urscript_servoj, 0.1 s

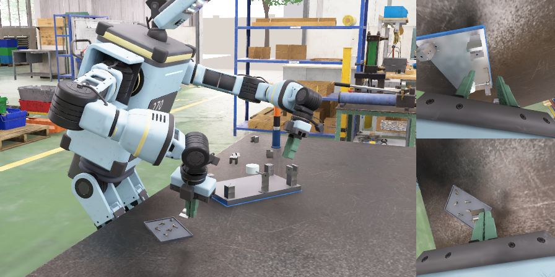R joints 90 84 -91 110 -77 70 -62, 343 -401 81, -17 34 -93, 97 -11 -22, 1. L joints 96 16 -75 63 95 -90 -112, 552 56 138, -27 -31 -91, 42 -89 18, 45. Torso joints 440. Base. Camera 713 -1531 558, -27 94 -22, 96 27 0
servoj([1.5749, 1.4590, -1.5915, 1.9160, -1.3410, 1.2159, -1.0787]) # right
rq_move(252) # right
servoj([1.6731, 0.2831, -1.3053, 1.1050, 1.6626, -1.5669, -1.9489]) # left
rq_move(151) # left
set_torso([0.440])
set_base([0.000, 0.000, 0.0000])

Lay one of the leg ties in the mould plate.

servoj([1.7182, 1.3635, -1.7149, 1.9073, -1.2137, 1.2011, -0.8634]) # right
rq_move(255) # right
servoj([1.6957, 0.3055, -1.3250, 1.3075, 1.5695, -1.5206, -2.0454]) # left
set_torso([0.438])
